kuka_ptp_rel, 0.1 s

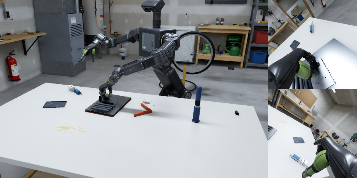R joints 44 61 -37 122 46 -61 37, 520 -240 1018, 33 9 -94, 91 24 34, 72, tips 15 -12 123, 15 106 123, 6 43 75, -10 40 66, -21 39 59. L joints 82 35 -109 82 98 -30 -17, 538 103 817, -2 0 -100, -54 84 1, 21, tips 15 -28 124, 24 -64 126, 6 -63 126, -10 -44 56, -22 -42 51. Torso joints 423. Base. Camera 1230 1495 1476, -52 -78 -36, -83 55 0

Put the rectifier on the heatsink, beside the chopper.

R: GRIP(72.3)
L: GRIP(21.4)
L: SET_ring({ring_x 0.0, ring_y 1.9, ring_z 3.0})
L: SET_little({little_x 0.1, little_y 0.0, little_z 2.0})
